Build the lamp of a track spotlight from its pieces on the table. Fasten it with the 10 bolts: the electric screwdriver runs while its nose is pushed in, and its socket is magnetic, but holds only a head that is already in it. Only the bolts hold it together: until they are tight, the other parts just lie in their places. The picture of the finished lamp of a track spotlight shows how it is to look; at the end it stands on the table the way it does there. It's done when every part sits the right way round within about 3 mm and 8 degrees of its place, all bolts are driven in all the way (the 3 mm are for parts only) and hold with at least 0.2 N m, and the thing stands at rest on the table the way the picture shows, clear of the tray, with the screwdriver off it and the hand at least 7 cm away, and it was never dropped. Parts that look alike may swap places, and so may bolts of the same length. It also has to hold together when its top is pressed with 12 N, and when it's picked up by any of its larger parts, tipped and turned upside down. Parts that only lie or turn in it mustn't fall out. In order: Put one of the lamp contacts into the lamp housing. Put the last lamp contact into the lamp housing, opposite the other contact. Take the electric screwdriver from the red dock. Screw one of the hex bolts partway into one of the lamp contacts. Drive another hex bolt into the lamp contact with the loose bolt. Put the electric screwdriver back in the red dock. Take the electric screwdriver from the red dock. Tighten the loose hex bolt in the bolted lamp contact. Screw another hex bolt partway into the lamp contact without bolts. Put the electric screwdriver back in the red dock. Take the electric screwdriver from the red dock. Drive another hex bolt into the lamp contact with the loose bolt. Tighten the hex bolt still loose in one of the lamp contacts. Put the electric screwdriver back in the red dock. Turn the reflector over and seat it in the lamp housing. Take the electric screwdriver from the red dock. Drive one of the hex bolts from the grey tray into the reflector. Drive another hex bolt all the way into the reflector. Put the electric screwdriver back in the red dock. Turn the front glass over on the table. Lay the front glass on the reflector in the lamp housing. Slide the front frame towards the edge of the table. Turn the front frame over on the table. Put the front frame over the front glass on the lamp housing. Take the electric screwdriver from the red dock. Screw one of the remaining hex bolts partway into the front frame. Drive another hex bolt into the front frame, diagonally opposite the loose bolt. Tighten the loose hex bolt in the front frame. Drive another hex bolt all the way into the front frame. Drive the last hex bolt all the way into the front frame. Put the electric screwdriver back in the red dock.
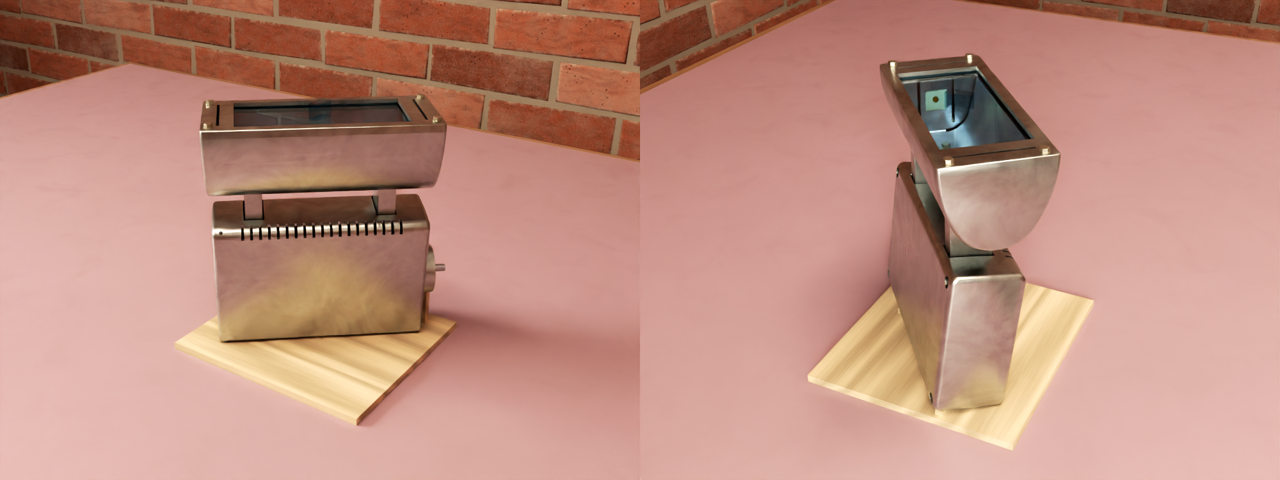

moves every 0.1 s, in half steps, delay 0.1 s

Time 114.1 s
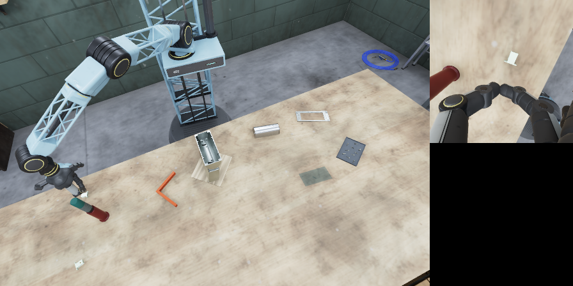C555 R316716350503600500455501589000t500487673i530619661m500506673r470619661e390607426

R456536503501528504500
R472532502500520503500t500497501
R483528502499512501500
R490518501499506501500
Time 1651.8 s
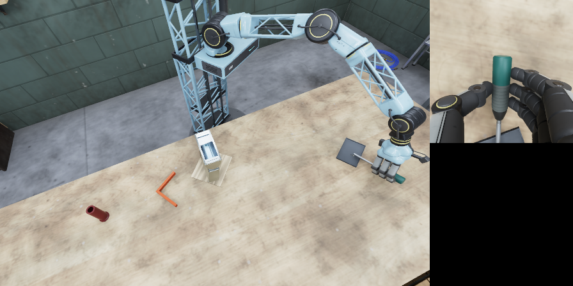C555 R670724355517594471414500449026t500474675i530523678m500523677r470522678e596612461

R492500494
R492498494
R494498497
hold
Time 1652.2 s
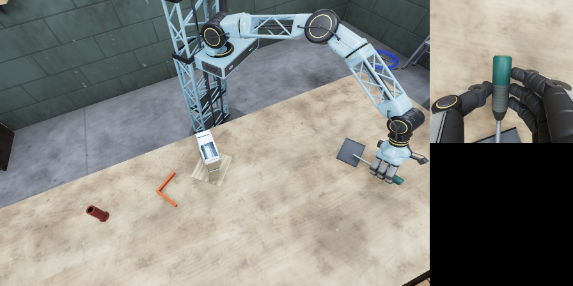C555 R669724354517594471414500449026t500474675i530523678m500523677r470522678e595612460

R500494497
R502490496
R503486492499502499500
R503486486
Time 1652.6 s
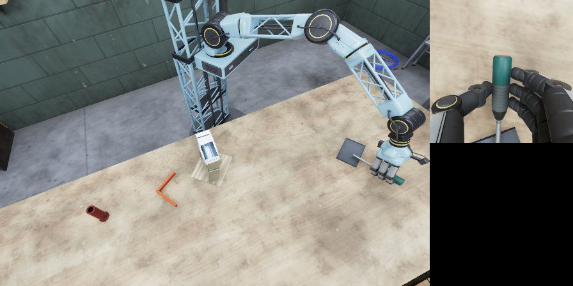C555 R669723353517594470413500450026t500474675i530523678m500523677r470522678e595612459

R498488477500504500500
R490494471501508501500
R490496474500508500500
R491498481500506500500
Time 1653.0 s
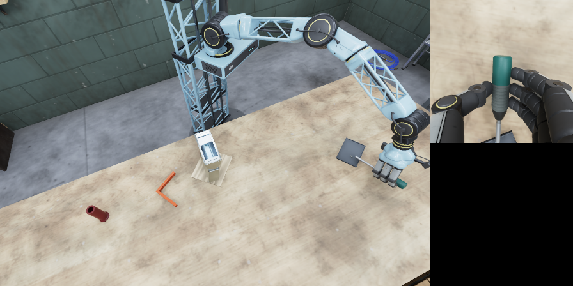C555 R668722347515594470411500454026t500474675i530523678m500523677r470522678e594616456

R495496488
hold
hold
hold
hold
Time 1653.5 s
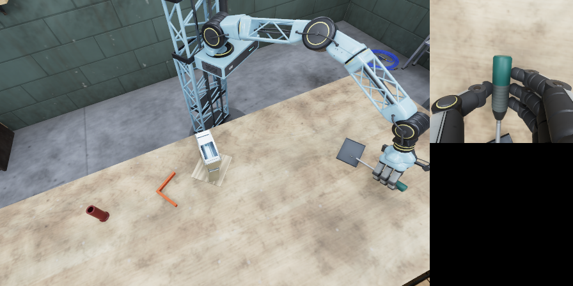C555 R667721346515594470411500455026t500474675i530523678m500523677r470522678e593617455

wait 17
Rm500489497r500487496
hold
hold
hold
